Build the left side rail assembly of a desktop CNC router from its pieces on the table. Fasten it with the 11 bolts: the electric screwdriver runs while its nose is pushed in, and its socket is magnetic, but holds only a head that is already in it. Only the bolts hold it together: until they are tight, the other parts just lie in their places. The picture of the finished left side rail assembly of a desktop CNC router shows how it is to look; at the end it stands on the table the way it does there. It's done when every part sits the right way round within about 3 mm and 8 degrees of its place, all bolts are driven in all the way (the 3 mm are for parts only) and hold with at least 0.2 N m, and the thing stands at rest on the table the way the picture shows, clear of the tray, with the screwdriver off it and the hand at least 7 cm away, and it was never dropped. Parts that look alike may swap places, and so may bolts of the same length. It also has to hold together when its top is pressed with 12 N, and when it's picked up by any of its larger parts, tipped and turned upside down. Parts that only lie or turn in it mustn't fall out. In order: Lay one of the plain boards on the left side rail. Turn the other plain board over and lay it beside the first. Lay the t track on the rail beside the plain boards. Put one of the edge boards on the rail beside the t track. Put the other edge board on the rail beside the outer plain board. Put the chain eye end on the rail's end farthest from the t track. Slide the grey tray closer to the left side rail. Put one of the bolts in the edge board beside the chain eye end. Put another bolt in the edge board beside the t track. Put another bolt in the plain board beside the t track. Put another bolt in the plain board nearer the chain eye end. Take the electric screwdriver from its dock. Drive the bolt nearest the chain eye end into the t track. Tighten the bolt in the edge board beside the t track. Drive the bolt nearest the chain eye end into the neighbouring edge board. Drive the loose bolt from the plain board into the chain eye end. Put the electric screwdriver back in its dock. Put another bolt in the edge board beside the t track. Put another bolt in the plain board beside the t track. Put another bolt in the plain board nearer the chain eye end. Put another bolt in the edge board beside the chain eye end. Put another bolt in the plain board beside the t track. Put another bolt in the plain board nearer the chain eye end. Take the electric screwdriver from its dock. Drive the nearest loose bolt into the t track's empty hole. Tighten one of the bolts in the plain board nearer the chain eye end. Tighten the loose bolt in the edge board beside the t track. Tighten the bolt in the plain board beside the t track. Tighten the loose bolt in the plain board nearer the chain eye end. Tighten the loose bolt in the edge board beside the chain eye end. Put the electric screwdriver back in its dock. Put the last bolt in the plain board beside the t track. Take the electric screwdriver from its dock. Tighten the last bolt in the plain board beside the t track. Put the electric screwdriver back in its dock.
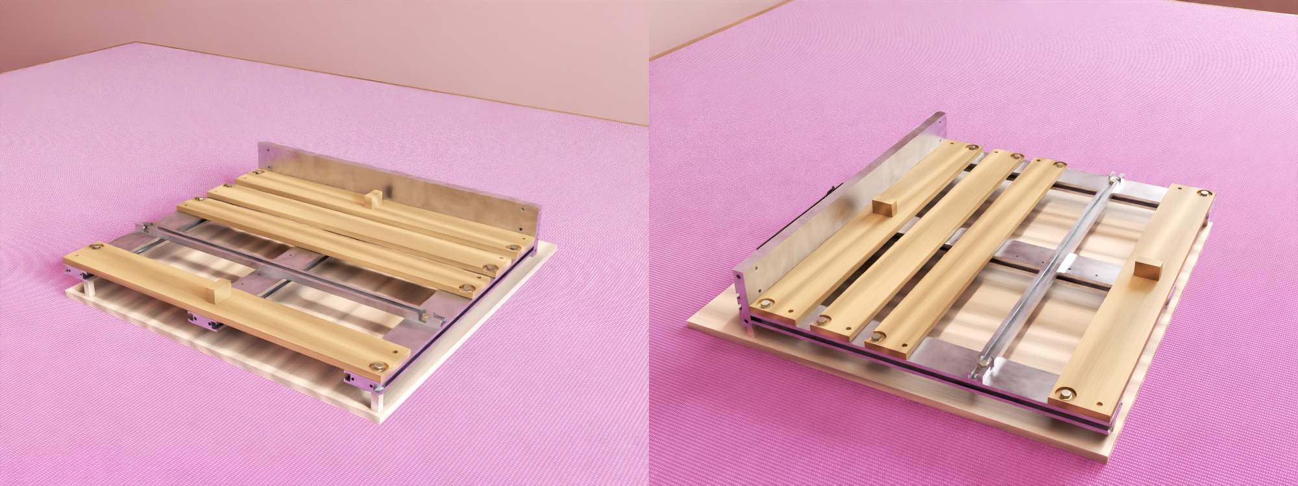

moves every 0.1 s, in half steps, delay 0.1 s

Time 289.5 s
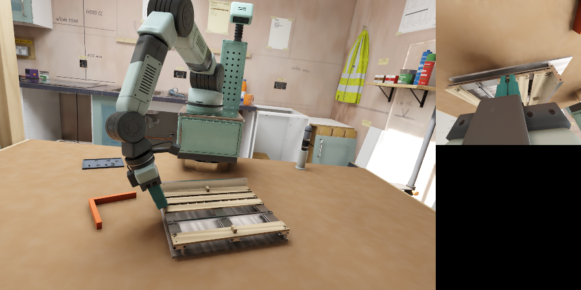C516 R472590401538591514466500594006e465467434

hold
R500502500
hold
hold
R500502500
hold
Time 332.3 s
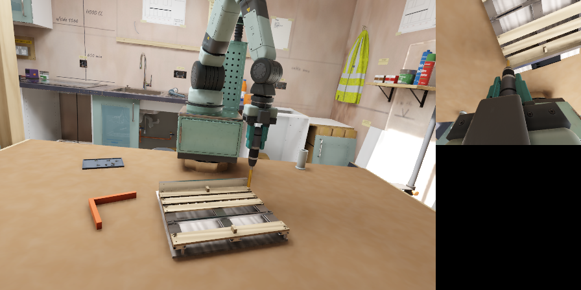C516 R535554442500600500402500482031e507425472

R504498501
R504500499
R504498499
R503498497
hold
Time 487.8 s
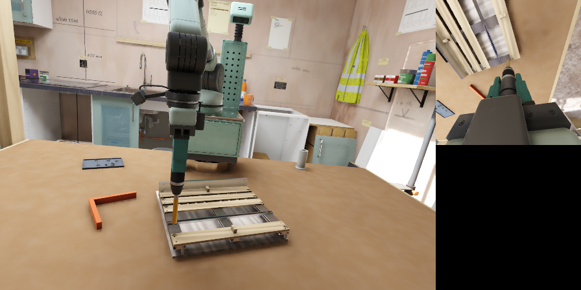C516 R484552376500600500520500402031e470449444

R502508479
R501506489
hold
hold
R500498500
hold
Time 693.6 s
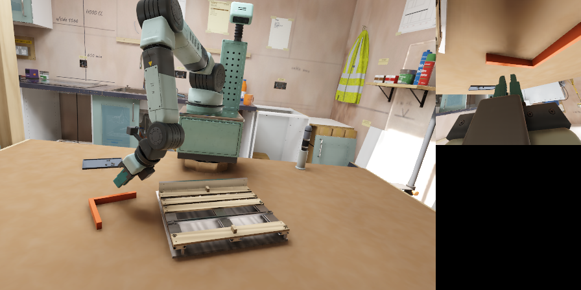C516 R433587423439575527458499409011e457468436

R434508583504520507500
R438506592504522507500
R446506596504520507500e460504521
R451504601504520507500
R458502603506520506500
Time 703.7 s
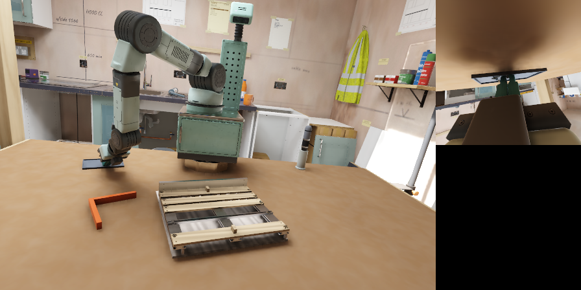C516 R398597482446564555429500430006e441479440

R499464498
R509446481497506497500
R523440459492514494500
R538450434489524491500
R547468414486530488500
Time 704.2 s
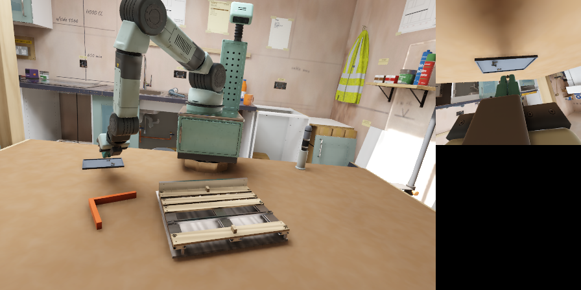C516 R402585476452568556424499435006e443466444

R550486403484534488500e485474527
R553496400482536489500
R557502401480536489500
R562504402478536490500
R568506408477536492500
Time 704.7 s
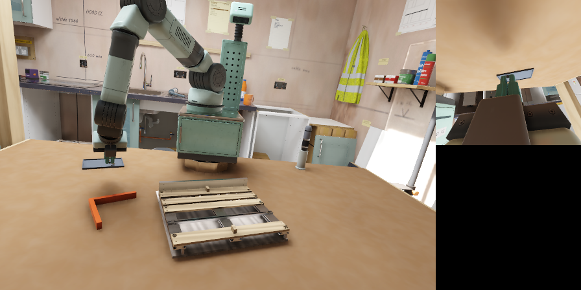C516 R416582450477581554407499462006e441460449

R575506416477536492500
R584504418475538495500
R589500420476538497500
R596500424476538497500e520490492
R598504437477536499500
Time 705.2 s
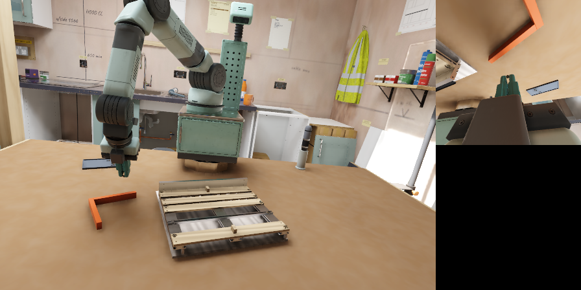C516 R438583428497592539400499495006e445459447

R603506445475536501500
R600506452476534503500
R605502459478534505500
R607498467478534505500
R607498475479534506500
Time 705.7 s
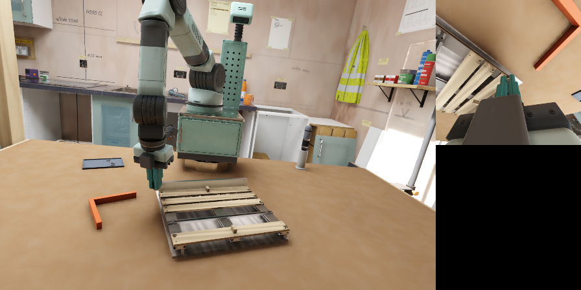C516 R466584415504598518404499528006e457455443

R604498485480534508500
R606500497478536511500
R609502506479538513500
R603502521481538514500
R597500531481536514500
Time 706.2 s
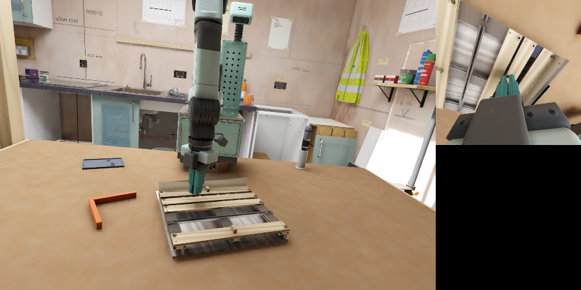C516 R495584413497600498419499559006e488449441

R588500542484534515500
R582498550484532515500
R580498557484532517500
R581500565487532519500
R579502566489532518500
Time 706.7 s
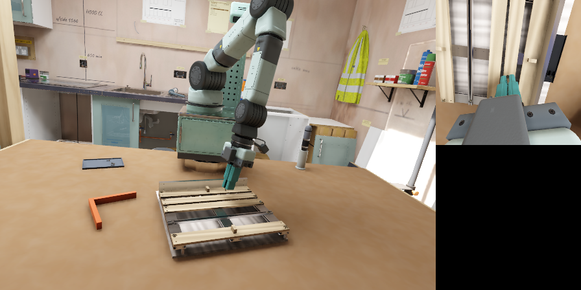C516 R518584426480597486442499581006e533449456

R576502563491530517500e612532612
R568506552492526515500
R553510542494522514500
R537516531497516509500
R520522517499508504500
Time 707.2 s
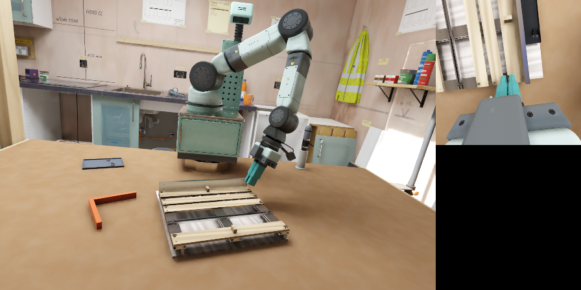C516 R535585440463592486464500593006e562457484

R509518508
R503508503
R501502502500500500500
R498500501
hold
hold
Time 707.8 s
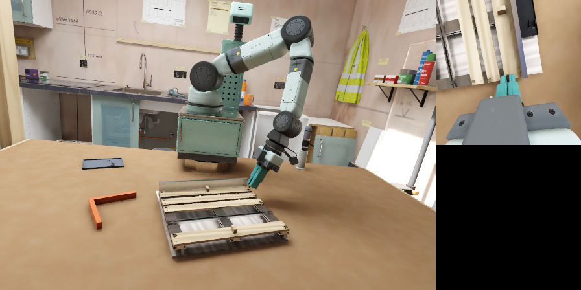C516 R537588442461591487466499594006e565462486

hold
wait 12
R500506500
R501512502
R502510501
R502504499
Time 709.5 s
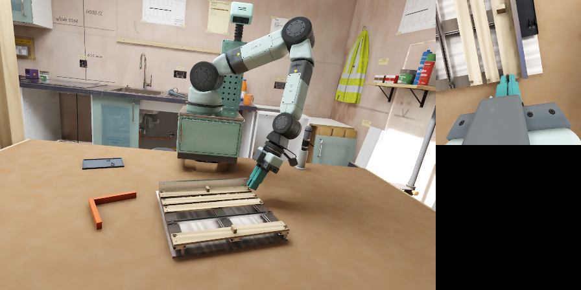C516 R537589442461591487466499594006e566463486

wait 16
R500502500
hold
hold
hold
R500502500
hold
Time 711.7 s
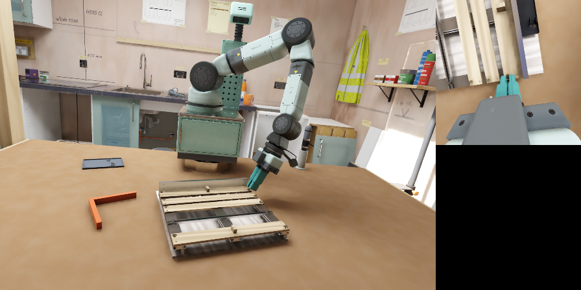C516 R537590442461591487466499594006e566463486

R500502500
hold
hold
R500502500
hold
hold
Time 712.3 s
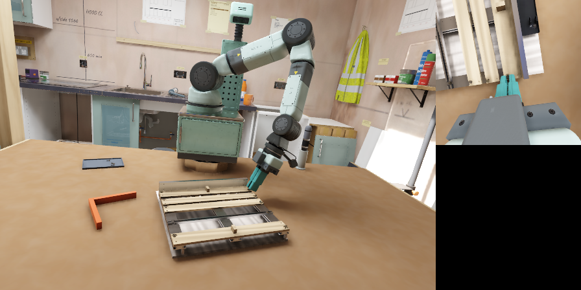C516 R537591442461591487466499594006e566464486

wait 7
R500502500
hold
R500502500
hold
hold
hold
hold
hold
Re512510519
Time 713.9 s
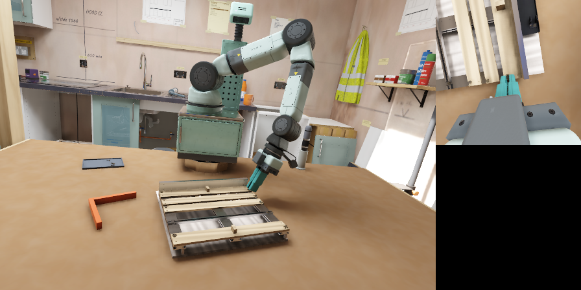C516 R537591442461591487466499594006e566464485

R500500500500500500514
R500500500500500500505
hold
hold
hold
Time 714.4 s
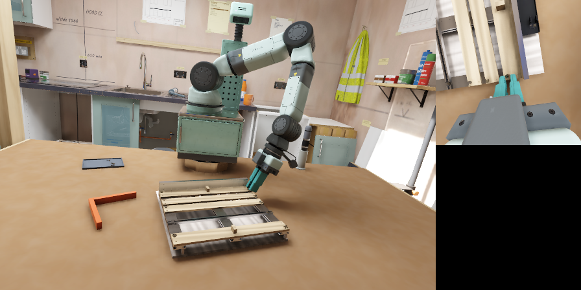C516 R537591442461591487466499594011e568465488

hold
hold
hold
hold
hold
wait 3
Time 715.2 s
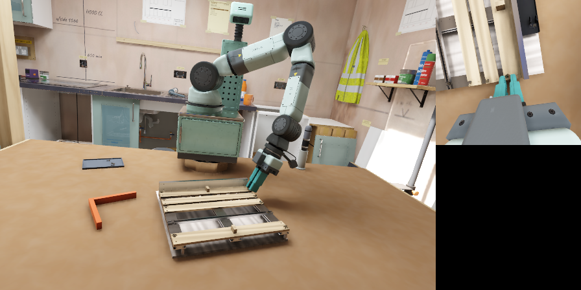C516 R537591442461591487466499594011e568465488

hold
hold
hold
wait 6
R500498500
R500484500
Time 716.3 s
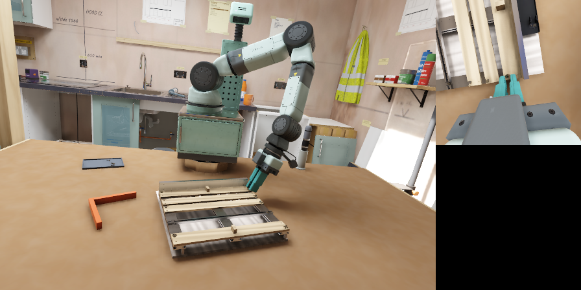C516 R537591442461591487466499594011e568465488

R501466498499500498500
R501458483506502486500
R496458466512502471500
R488468460514504462500
R478476461512504459500e365436387
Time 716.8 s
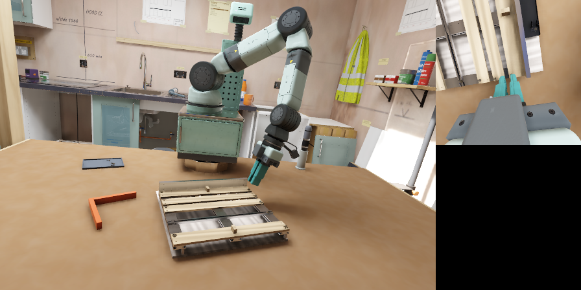C516 R537583438471595491467499594011e558454480

R456482472512504463500
R425488494508506472500
R402494515505506484500
R394498530501506491500
R397500538501506498500
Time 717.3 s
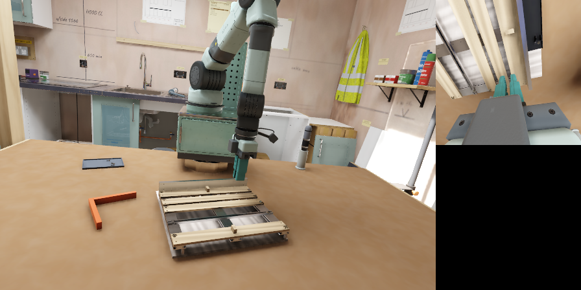C516 R521579434499600500471500596011e520441456

R395498539500506500500
R397498538502504499500
R395498539506504500500
R397500538513506500500
R397500538514506498500
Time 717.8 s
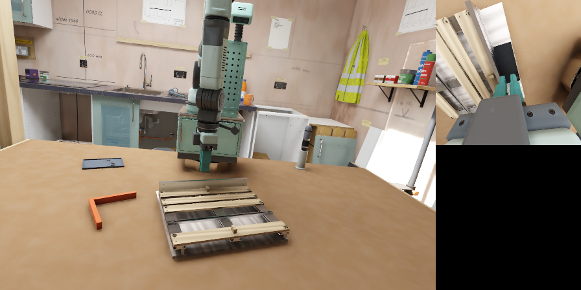C516 R494578444501600502475498597011e492438451

R401502539511506496500
R398502542507506496500
R397502540501504498500
R395500541496504499500
R395498539492506502500
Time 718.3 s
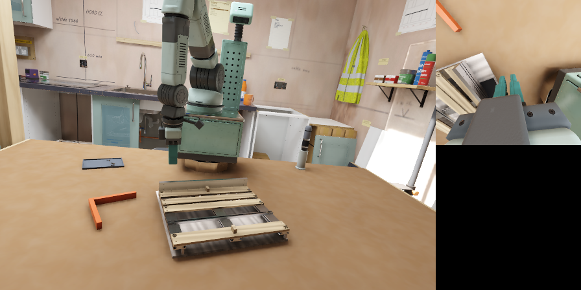C516 R466579455504599509480492598011e466439454

R396500536489506505500
R394502535490506507500
R394502537494504506500
R397500540497504503500
R393498539499506502500
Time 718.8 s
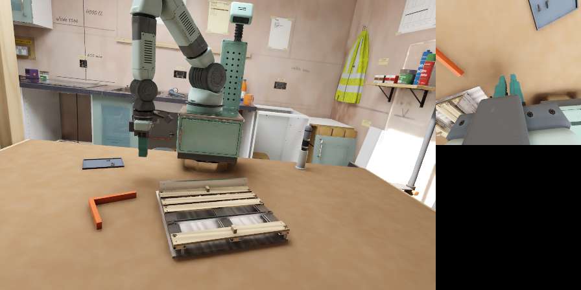C516 R437579465501600501484499599011e443439470

R394498537
R393500539501504502500
R400506541499506509500
R403510546498506520500
R413514550497506532500
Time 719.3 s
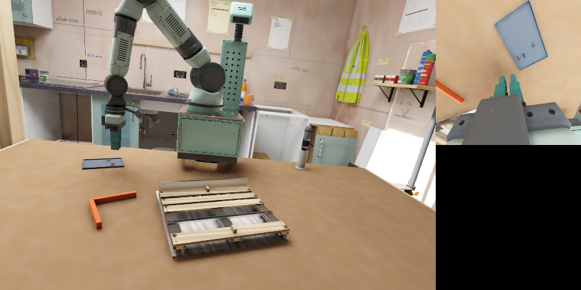C516 R409579476498600500489500599011e429441485

R439520546497506545500
R464524540496504556500
R486524529497502557500e486558427
R497522526498502555500
R503518524498502547500
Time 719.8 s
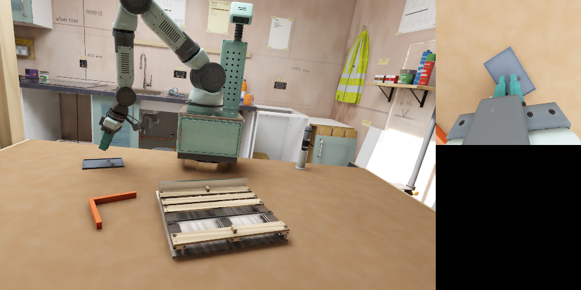C516 R394585487459591497493500600011e424450478

R505516524500502535500
R506516519503500522500
R506520513502500520500
R502522508497502530500
R504518505495500531500
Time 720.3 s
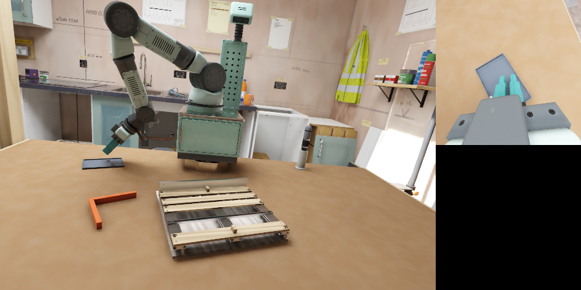C516 R395590492434575498494498600011e418470467

R502508501497500518500
hold
hold
R500500500
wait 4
R500506500
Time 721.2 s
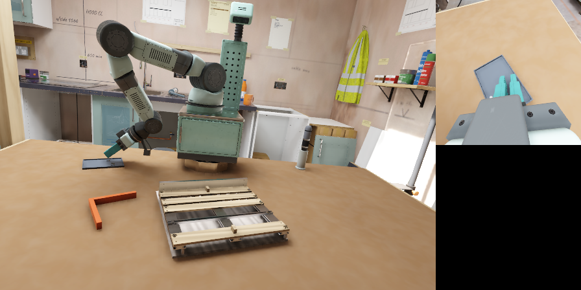C516 R395592493424565496495500600011e415483464

R502512501499498502500
R502516501
R502516499
R499510498
R500504500
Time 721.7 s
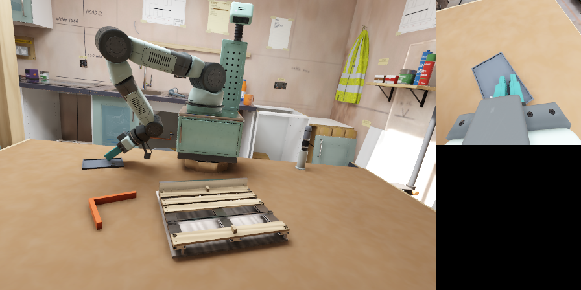C516 R396595493423564495494501600011e414487463

hold
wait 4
R500502500
hold
hold
hold
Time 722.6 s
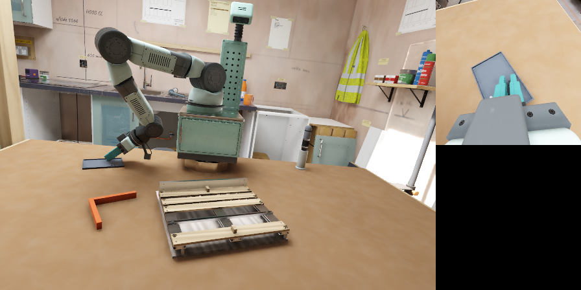C516 R396596493423564495494500600011e414488463

R500502500
hold
R500502500
hold
R500502500
hold
R500502500
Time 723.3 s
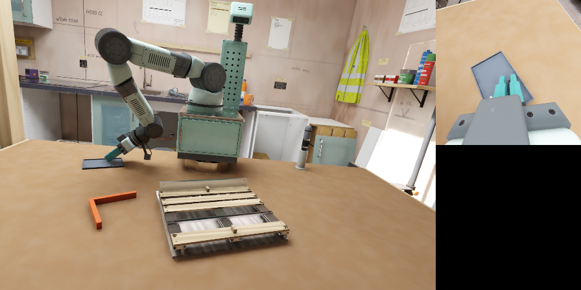C516 R396596493423564495494500600011e414489463

hold
hold
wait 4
Re526510461
hold
R500502500
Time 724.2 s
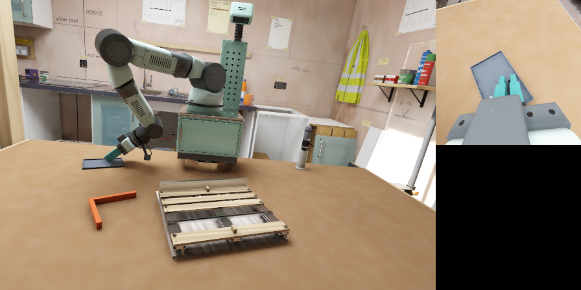C516 R396596493423564495494501600011e416490460

hold
hold
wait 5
Re506502492
R500502500500500500489
hold
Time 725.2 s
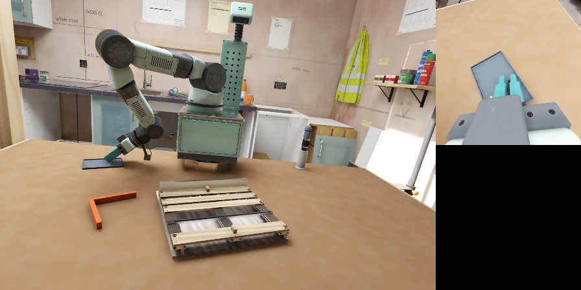C516 R396597493423564495494500600011e418491457

hold
hold
hold
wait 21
R500496494499500498500
R502482485501500496500
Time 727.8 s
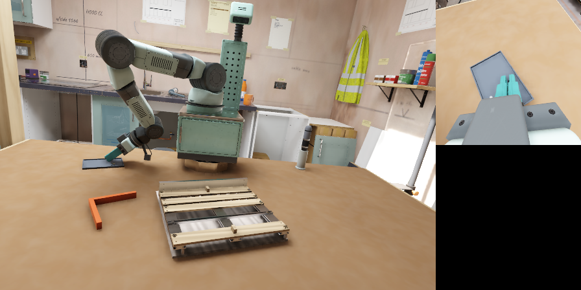C516 R396597493423564495494500600006e418491457

R501474468501498491500
R501476441502496485500
R501482414502496479500
R500486399503496474500
R501492393502494472500
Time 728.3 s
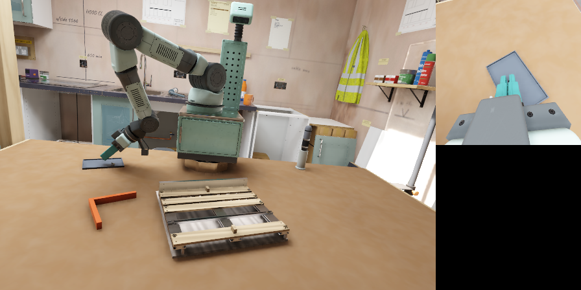C516 R396592481430571495492500600006e426474454

R501496389502494472500
R505498388503494470500
R508498389503494470500
R514496389503492470500
R524494394505492469500
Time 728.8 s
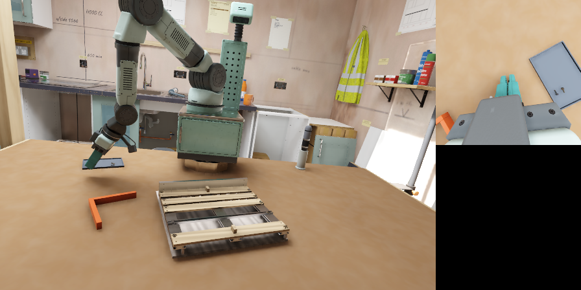C516 R397590451452587493487500599006e440459451

R537492395505492467500
R552492398506492467500
R568494408508492464500
R582494420508492464500
R592492432506494467500
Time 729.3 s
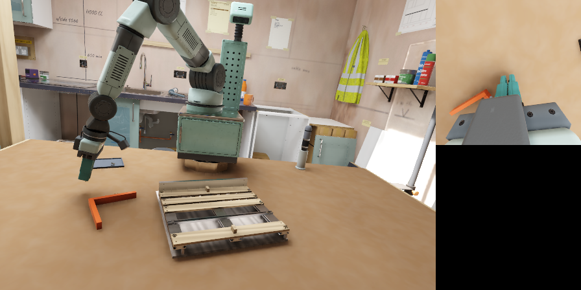C516 R408588424480598496479499598006e453458444

R599494442507494469500
R602494456507494469500
R608494465507492469500
R612494470508492470500
R611494472508494472500
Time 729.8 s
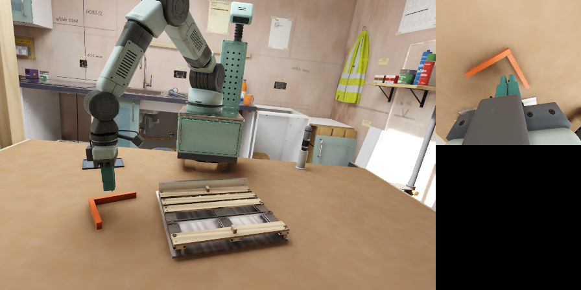C516 R435586409510599503473500596006e460459440

R605496474509494474500
R599498476507494475500
R590500481508496477500
R576502483507496481500
R555508489504496486500
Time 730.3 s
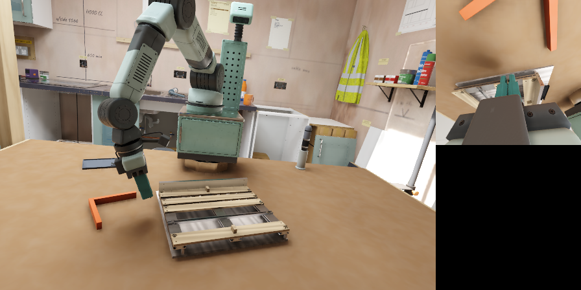C516 R463585403532594512467499595006e465462436

R534516494501498491500
R516518497501500496500
hold
hold
hold
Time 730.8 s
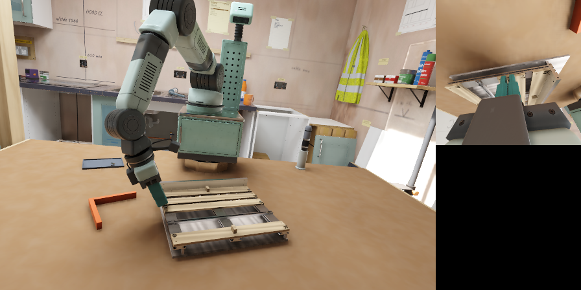C516 R472588401538591514466500594006e466466434

R500500500
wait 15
R502502499
R503508497
R503510497
hold
hold
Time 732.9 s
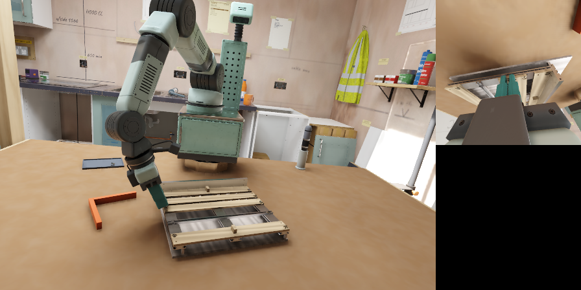C516 R472589401538591514466500594006e466467433

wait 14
R499500502
hold
R499500502501500502500
R500500500
hold
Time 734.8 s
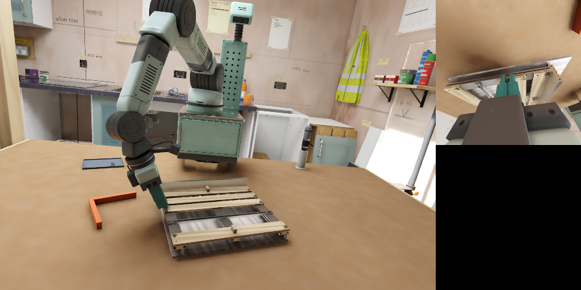C516 R472590401538591515466499594006e466467433

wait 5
R500502500
hold
R500502500
hold
R500502500
hold
hold
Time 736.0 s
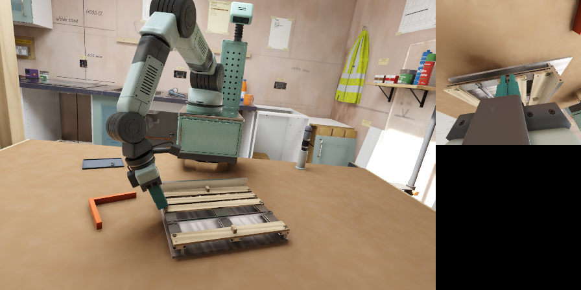C516 R472590401538592515466499594006e466467433

R500502500
hold
hold
R500502500
hold
hold
